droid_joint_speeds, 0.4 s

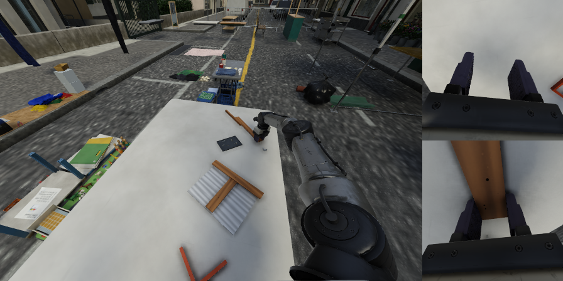R joints 48 75 -83 32 114 -65 -17, 308 -834 17, -1 1 -100, -54 -84 0, 37. L joints 69 70 -60 129 78 -94 55, 432 329 264, 27 1 -96, 0 -100 0, 52. Torso joints 302. Base. Head -57 45. Camera 204 -68 694, 39 -59 -71, -84 -54 0

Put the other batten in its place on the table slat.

[0.05, -0.05, 0.03, -0.02, -0.08, -0.04, -0.22, 0.71, 0.00, 0.00, 0.00, 0.00, 0.00, 0.00, 0.00, 0.45, 0.000, 0.000, 0.000, 0.000, 0.00, 0.00]
